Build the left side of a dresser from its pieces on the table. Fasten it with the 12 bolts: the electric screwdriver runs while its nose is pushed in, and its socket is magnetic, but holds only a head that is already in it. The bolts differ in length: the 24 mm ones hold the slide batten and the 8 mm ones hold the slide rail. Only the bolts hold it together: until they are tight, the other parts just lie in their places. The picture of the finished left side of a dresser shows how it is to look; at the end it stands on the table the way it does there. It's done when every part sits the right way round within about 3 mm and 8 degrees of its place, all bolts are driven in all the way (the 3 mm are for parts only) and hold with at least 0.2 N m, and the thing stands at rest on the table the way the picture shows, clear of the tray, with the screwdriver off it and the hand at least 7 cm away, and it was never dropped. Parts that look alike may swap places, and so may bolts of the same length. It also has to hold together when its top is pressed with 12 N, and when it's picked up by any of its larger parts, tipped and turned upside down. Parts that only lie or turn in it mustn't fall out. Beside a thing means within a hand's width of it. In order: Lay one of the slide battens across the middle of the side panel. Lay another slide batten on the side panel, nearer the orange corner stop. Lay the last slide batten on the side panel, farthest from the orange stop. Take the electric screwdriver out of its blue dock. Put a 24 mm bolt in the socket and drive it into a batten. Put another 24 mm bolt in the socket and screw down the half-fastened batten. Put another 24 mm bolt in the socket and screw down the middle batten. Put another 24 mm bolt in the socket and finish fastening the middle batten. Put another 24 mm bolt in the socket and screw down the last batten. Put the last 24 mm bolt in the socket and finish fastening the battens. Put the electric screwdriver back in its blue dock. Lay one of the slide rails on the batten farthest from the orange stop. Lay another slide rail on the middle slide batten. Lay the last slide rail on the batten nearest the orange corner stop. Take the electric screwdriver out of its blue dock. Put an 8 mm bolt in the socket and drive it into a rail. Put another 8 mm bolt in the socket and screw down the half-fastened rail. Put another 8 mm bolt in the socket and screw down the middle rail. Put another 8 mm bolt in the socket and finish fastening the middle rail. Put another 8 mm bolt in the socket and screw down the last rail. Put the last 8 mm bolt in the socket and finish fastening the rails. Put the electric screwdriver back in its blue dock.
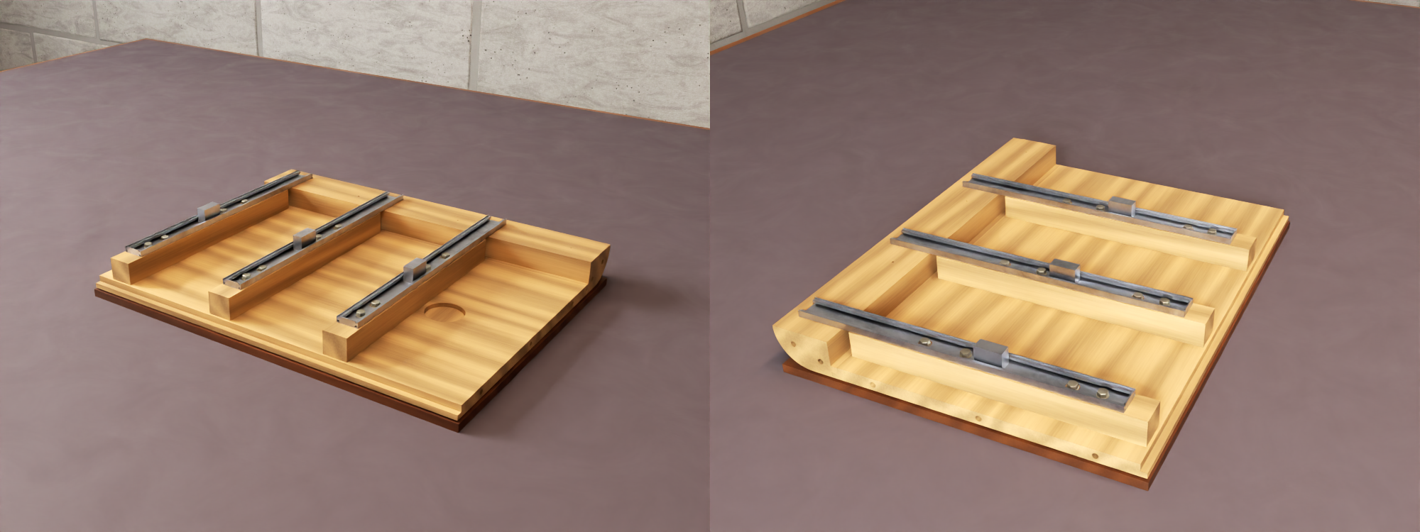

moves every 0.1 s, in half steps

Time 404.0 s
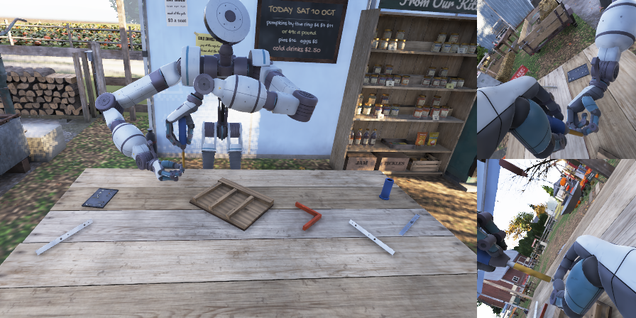C525 R453645524599492491492512401000t524550633i528565635m509555582e332608634 L451610524513598488595491530022t521470653i533426654m508429655e580575557

hold
L499500502
L499500502
hold
Rt500502499 L500500500
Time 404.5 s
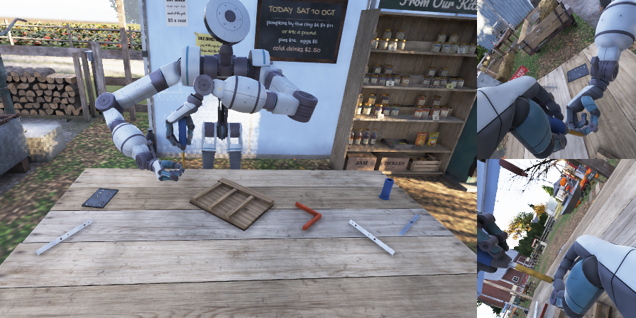C525 R453645524599492491492512401000t524550633i528565635m509555582e332608634 L451611524513598488595491530022t521470653i533426654m508429655e580575557

hold
hold
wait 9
Lt500474493
hold
hold
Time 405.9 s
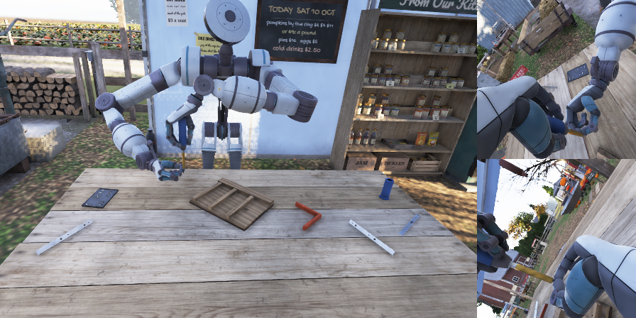C525 R453645524599492491492512401000t524550633i528565635m509555582e332608634 L451611524513598488595491530022t520470653i533427654m508428655e580575557

hold
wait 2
Lt502474492m500511495
L500500500
hold
R500500500 L500502500t502474493i498514495
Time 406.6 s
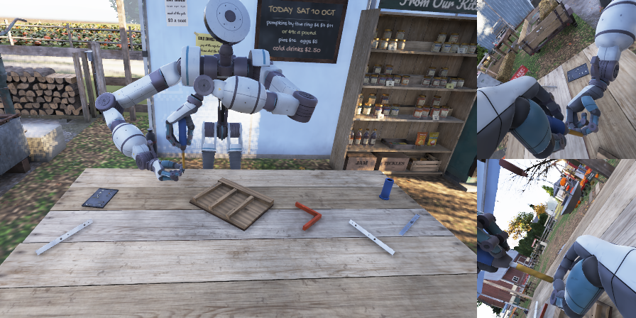C525 R453645525599492491492512401000t524550633i528565635m509555582e332608634 L451611524513598488595491530022t520470653i533427654m509428655e580575557

L497504501
L495506502
L495508502
L497510501m499510496
L497510501
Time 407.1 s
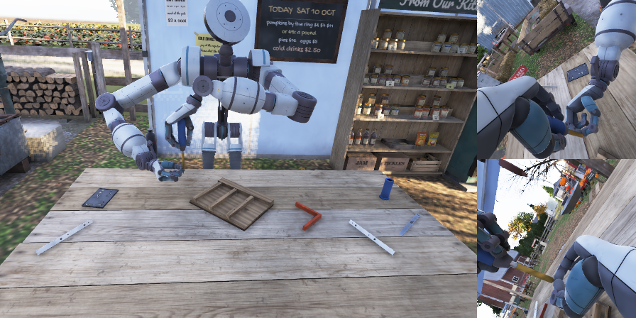C525 R453646525599492491492512401000t524550633i528565635m509555582e332608634 L451612524513598488595491530022t520470653i533427654m509429654e579576557

L499510502
hold
Lt503473493
hold
hold
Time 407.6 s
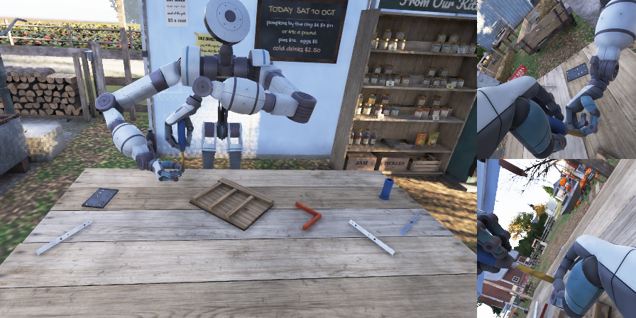C525 R453646524599492491492512401000t524550633i528566635m509555582e332608634 L450613524513598488595491530022t520470653i533427654m509429654e578576557

hold
hold
hold
hold
hold
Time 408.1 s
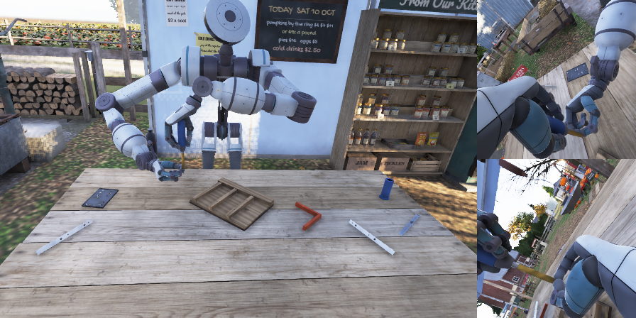C525 R453646524599492491492512401000t524550633i528566635m509555582e332608634 L450613524513598488595491530022t520470653i533427654m509429654e578576557

Rm500500501
Rt500501500i500497499m500500502 Lt504473493
Ri500498499m500500503
hold
Rm500499503 L500504500
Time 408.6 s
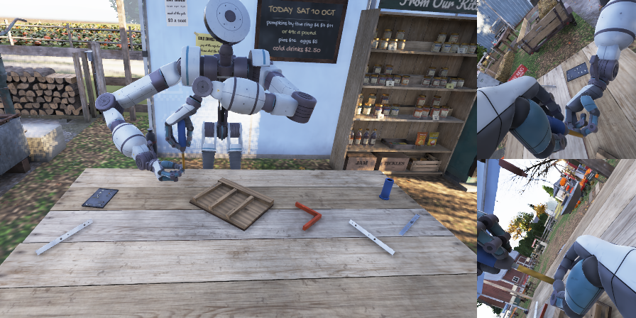C525 R453646524599492491492512401000t523549634i528566635m509555584e332608634 L451613524514598488595490530022t521471653i533427654m509429654e578576557

hold
Ri500498499m500500502
Rm500500502
Rt501501499 L500504500
Ri500498500 L500498500
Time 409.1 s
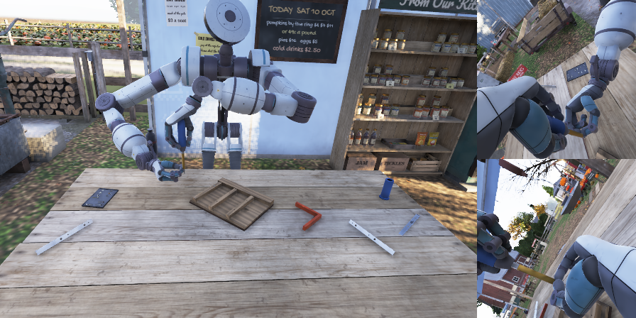C525 R453646524599492491492512401000t523550634i528567635m509554587e332608634 L450613524514598488595490530022t521471653i533427654m509429654e578576557

Rm500500501 L502494501
L504492501
L506490500t503473492
L504486500
Rt500502499m500500501 L503482499
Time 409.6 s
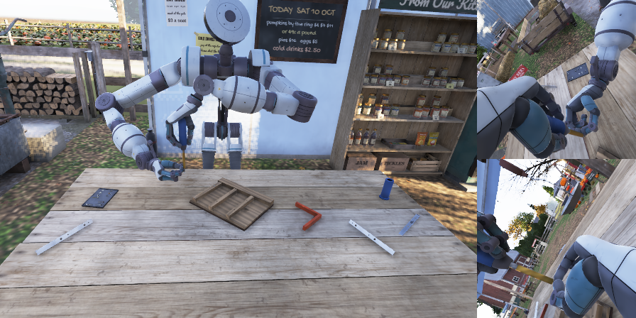C525 R453645524599492491492511401000t524550634i528566636m509554588e332608634 L451611524513598488595491530022t521470653i533427654m509429655e579575557

L500480500
L500478500i498514494
L497476501
L497474501
L497474501
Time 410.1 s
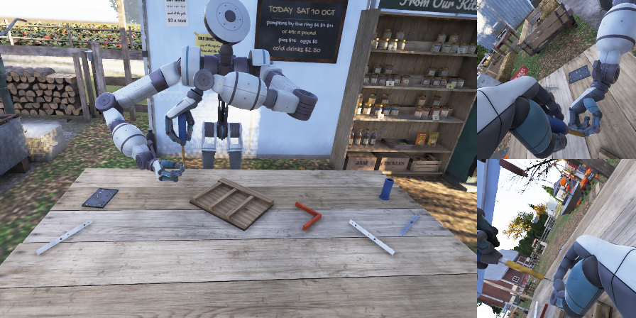C525 R453645524599492491492512401000t524550633i528565636m509554589e332608634 L451605524513598488595491530022t522470653i533427654m509429655e579572556

L500478500
L500486500
hold
hold
hold
R500500500
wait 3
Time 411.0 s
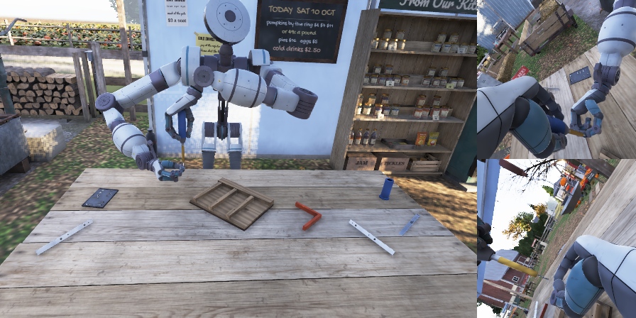C525 R453645524599492491492512401000t524550633i528565636m509554589e332608634 L451603524513598488595491530022t522470653i533426654m509429655e578571556

hold
Lm500510495
hold
hold
Lt501474493
hold
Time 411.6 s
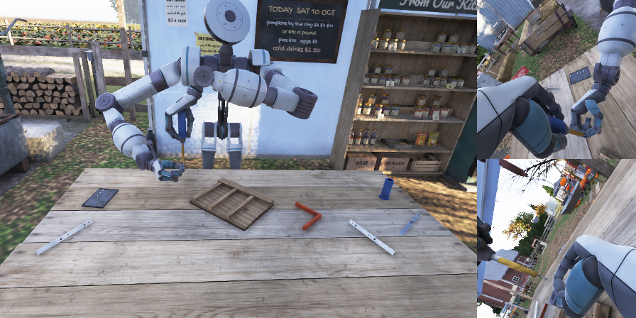C525 R453645524599492491492512401000t524550633i528565636m509554589e332608634 L451603524513598488595491530022t522470653i534427654m510429655e578571556

hold
hold
hold
hold
hold
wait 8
